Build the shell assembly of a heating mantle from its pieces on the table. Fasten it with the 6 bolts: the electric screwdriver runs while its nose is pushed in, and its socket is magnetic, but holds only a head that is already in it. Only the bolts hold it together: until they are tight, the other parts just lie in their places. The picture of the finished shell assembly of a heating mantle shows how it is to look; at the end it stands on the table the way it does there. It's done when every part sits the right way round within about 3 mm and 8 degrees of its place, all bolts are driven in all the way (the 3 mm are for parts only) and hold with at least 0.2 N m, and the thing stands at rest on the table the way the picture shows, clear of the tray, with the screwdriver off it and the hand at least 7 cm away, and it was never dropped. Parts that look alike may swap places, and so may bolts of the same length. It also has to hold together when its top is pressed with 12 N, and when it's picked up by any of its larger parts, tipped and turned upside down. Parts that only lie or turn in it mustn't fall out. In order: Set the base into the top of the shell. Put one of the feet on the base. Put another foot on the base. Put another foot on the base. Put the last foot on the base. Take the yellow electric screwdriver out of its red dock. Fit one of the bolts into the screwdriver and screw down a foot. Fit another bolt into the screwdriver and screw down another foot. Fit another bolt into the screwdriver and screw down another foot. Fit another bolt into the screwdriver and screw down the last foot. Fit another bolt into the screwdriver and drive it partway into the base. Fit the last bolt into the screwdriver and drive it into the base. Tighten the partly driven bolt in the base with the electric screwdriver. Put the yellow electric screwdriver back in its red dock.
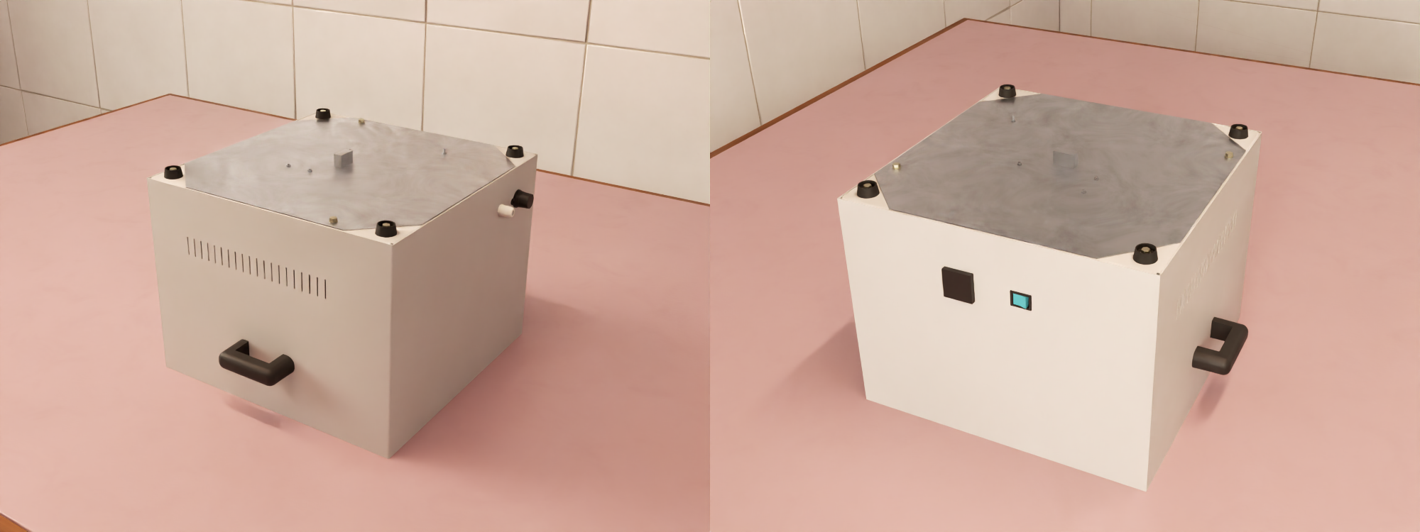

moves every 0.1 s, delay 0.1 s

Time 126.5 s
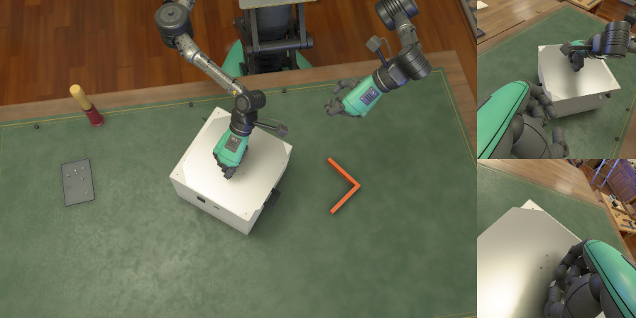C569 R502776354499600500451500413005t518532607i518561608m506543574r490540566l479539560e460735441 L563735387453576545546478586006t518468606i518438608m506457574r490460566l479461560e614735457

hold
Rt501501500
Ri500501501
hold
hold
hold
hold
hold
hold
hold
hold
Ri499501501
hold
hold
Rt500501499
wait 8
R500500499
hold
Rt500501500
Ri500500499
Rt500500501
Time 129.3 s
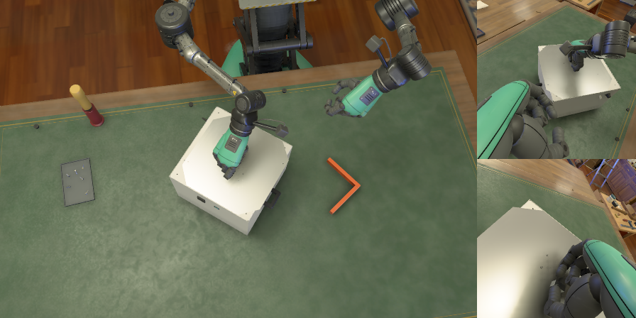C569 R502776354499600500451500413006t518532606i518562607m506543574r490540566l479539560e460735441 L563735387453576545546478586006t518468606i518438608m506457574r490460566l479461560e614735457

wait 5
Rt499501500
hold
hold
hold
R499500499
Rt500500499
hold
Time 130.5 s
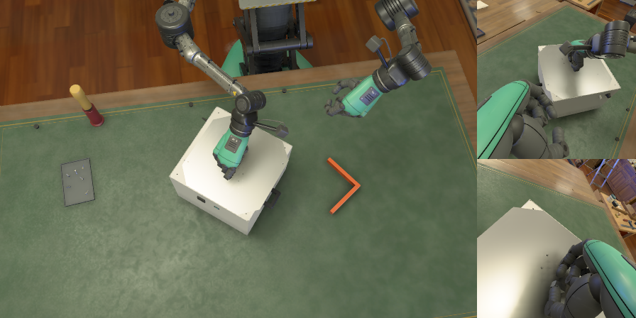C569 R502776353499600500451500413006t517532607i518562607m506543574r490540566l479539560e460735441 L563735387453576545546478586006t518468606i518438608m506457574r490460566l479461560e614735457

Rt501500500
hold
Ri500500501
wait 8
R501499501
R501498502
R502494503
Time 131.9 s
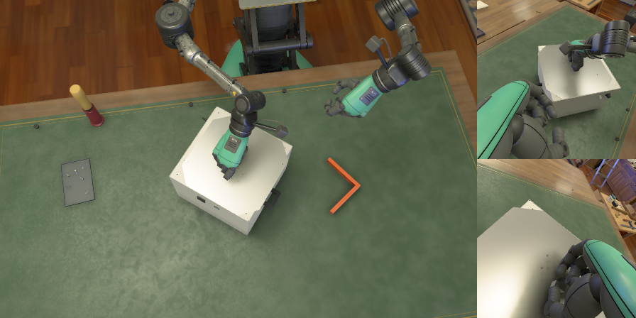C569 R503775353499600500451500413006t518532607i518562608m506543574r490540566l479539560e460735441 L563735387453576545546478586006t518468606i518438608m506457574r490460566l479461560e614735457

R503486503
R507484504e504490500
R513490504
R515499505500501500500
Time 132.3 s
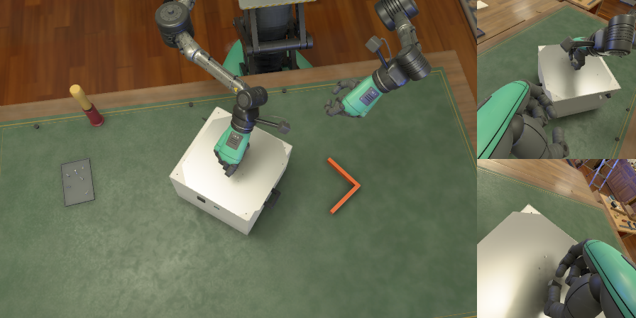C569 R505771355500600500451500413006t518532607i518562608m506543574r490540566l479539560e461732441 L563735387453576545546478586006t518468606i518438608m506457574r490460566l479461560e614734458

R510510503
R505513501
R501510500
R500505501
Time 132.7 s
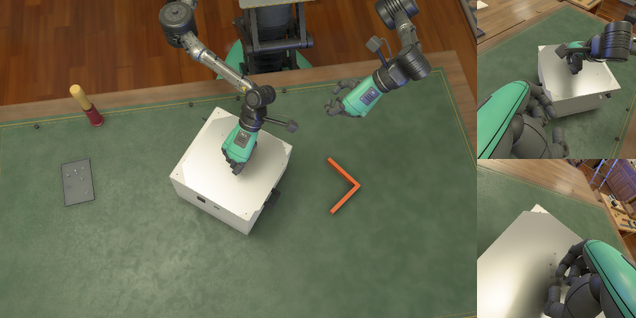C569 R508774356499600500450500413006t518532607i518562608m506543574r490540566l479539560e463734441 L563736387453576545546477586006t518468606i518438608m506457574r490460566l479461560e614734458

hold
hold
hold
hold
hold
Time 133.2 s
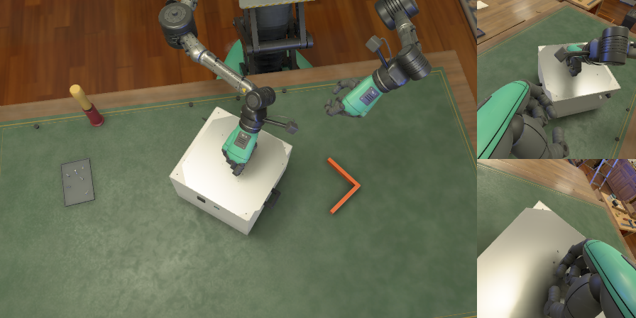C569 R508775356500600500450500413006t518532607i518562608m506543574r490540566l479539560e463734441 L563735387453576545546478586006t518468606i518438608m506457574r490460566l479461560e614734458

R499499501
R498499501
R497500502
R496500503
R496500503
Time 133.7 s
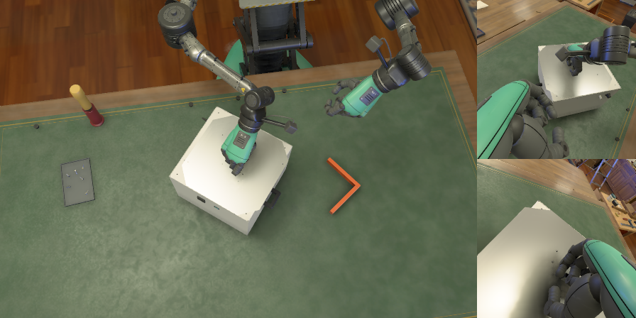C569 R508775356500600500450500413006t518532607i518562608m506543574r490540566l479539560e462735441 L563735387453576545546478586006t518468606i518438608m506457574r490460566l479461560e614734458

R496499502
R496500502
R495500502
R496500502
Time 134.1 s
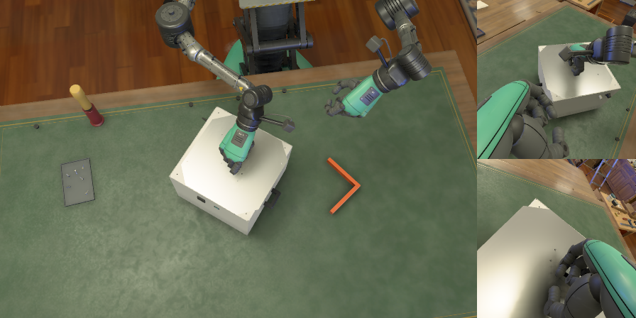C569 R506775357499600500450500413006t518532607i518562608m506543574r490540566l479539560e460735442 L563735387453576545546478586006t518468606i518438608m506457574r490460566l479461560e614734458

hold
hold
hold
hold
hold
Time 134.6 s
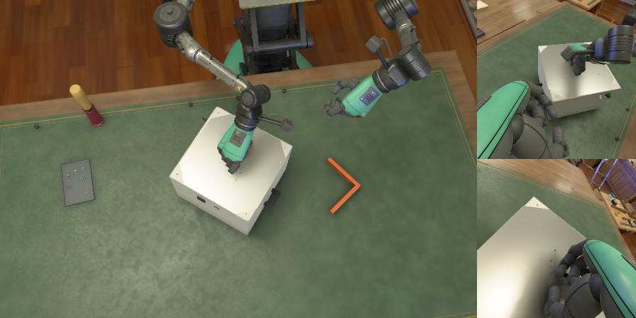C569 R505775357499600500450500413005t518532607i518562608m506543574r490540566l479539560e459735442 L563735387453576545546478586006t518468606i518438608m506457574r490460566l479461560e614734458

hold
hold
hold
hold
Ri500500499
hold
hold
Ri499500500
hold
hold
hold
hold
hold
Ri500500501
hold
hold
hold
Ri499500500
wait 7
Ri500500499
R499500501
R498500502
hold
hold
Ri500500501
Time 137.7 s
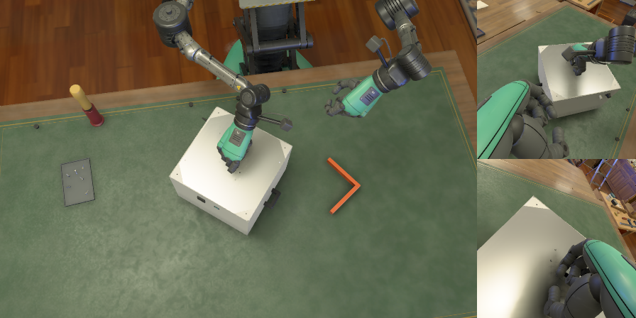C569 R505775358499600500450500413005t518532607i518561607m506543574r490540566l479539560e459735442 L563735387453576545546478586006t518468606i518438608m506457574r490460566l479461560e614734458

hold
hold
hold
Ri500501500
hold
hold
hold
hold
hold
hold
hold
Ri499500500
hold
hold
hold
hold
hold
hold
Ri500499500
hold
hold
hold
hold
hold
hold
Ri500501500
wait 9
R501495500
R501488499
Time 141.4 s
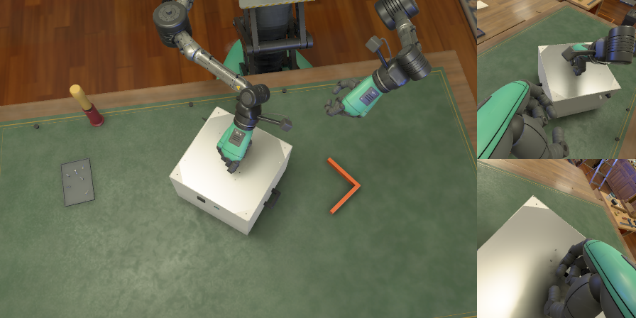C569 R505775358499600500450500413005t518532607i518562608m506543574r490540566l479539560e459735442 L563735387453576545546478586006t518468606i518438608m506457574r490460566l479461560e614734458

R499482501500493500500
R496481505500482500500
R491485508500474500500e471496514
R488491510500470500500
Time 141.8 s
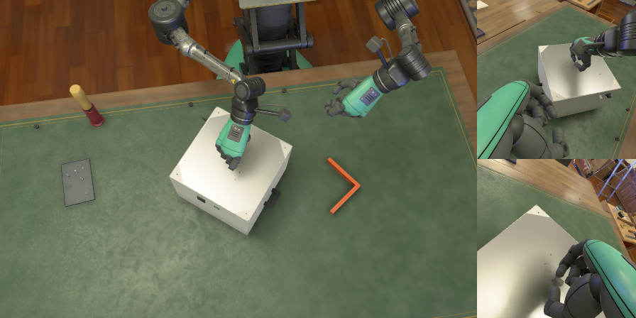C569 R503768359499600500470500405006t518532607i518562608m506543574r490540566l479539560e453733445 L563735387453576545546478586006t518468606i518438608m506457574r490460566l479461560e614734458

R488496510500468500500
R488498510500468499500
R488499510500468499500
R488499510500468499500
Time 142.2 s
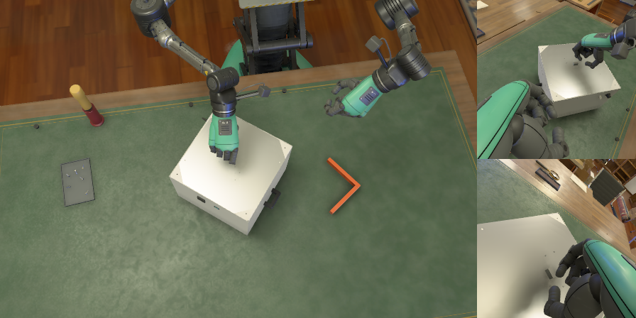C569 R498767363499600499515500401006t518532607i518562608m506543574r490540566l479539560e441735452 L563735387453576545546478586006t518468606i518438608m506457574r490460566l479461560e614734458

R489499510500468500500
R489498510501468500500
R489499509501467500500e493502506
R488499509500467499500
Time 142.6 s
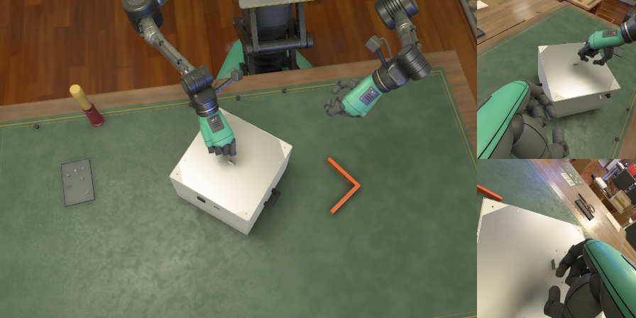C569 R493766367499600500558500419006t518532607i518562608m506543574r490540566l479539560e436737455 L563735387453576545546478586006t518468606i518438608m506457574r490460566l479461560e614734458

R488499509500468499500
R488498510500468500500
R490499510500470500500
R491499509500473500500
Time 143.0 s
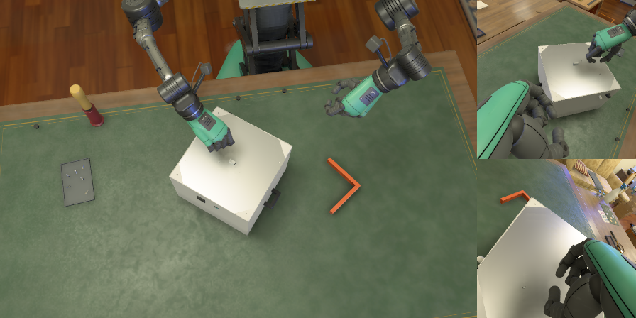C569 R489766371500600499586500448006t518532607i518562608m506543574r490540566l479539560e436738455 L563735387453576545546478586006t518468606i518438608m506457574r490460566l479461560e614734458

R493499507501480500500
R495499504501487500500
R498499502500493500500
hold
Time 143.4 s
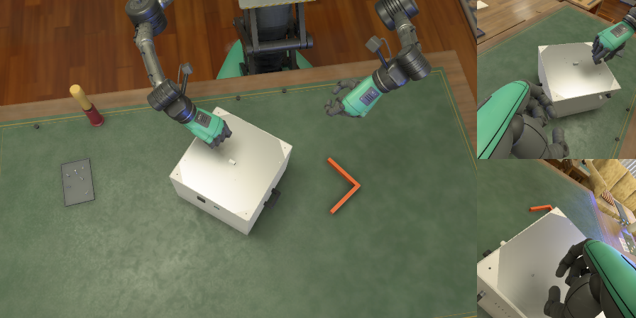C569 R486766373501600499596499473006t518532607i518562608m506543574r490540566l479539560e439739453 L563735387453576545546478586006t518468606i518438608m506457574r490460566l479461560e614734458

hold
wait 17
R500500501
R502502503
R504506506
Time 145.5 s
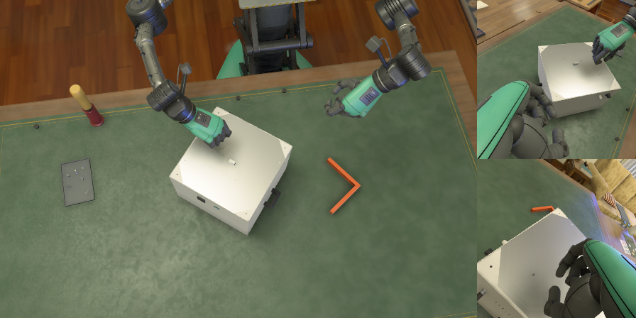C569 R486766373500600499596499473006t518532607i518562608m506543574r490540566l479539560e439739453 L563735387453576545546478586006t518468606i518438608m506457574r490460566l479461560e614734458

R508512511501500501500
R510515514e490503509
R509516512
R505513507
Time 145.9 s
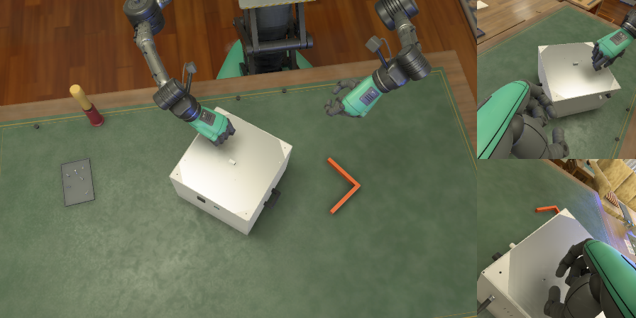C569 R490771378499600500596501473006t518532607i518562608m506543574r490540566l479539560e435740456 L563735387453576545546477586006t518468606i518438608m506457574r490460566l479461560e614735457

R502510503
R500506501
hold
hold
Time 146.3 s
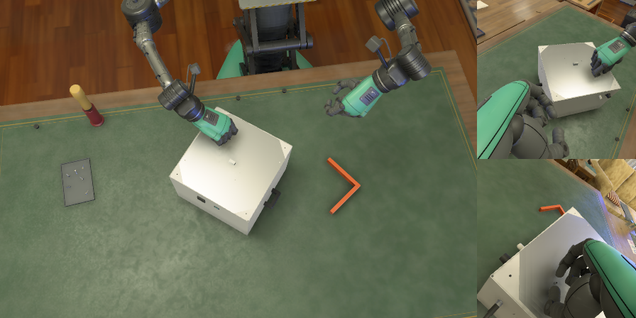C569 R490775379499600500596501473006t518532607i518562608m506543574r490540566l479539560e434742457 L563735387453576545546478586006t518468606i518438608m506457574r490460566l479461560e614735457

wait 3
R500501500
R501502500
R501503500
R500503500
